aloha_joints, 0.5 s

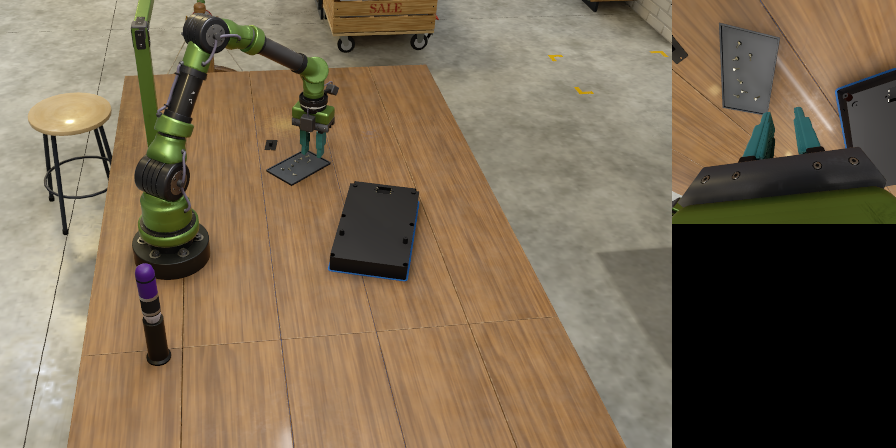R joints -53 29 -22 99 -5 64 127, 350 256 861, 0 0 -100, 88 -48 0, 30. Camera 143 -1389 1902, 13 78 -61, 99 -14 3
[-0.926, 0.501, -0.384, 1.725, -0.080, 1.124, 2.220, 0.32]

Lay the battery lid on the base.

[-0.933, 0.588, -0.061, 1.581, -0.274, 1.145, 2.424, 0.32]
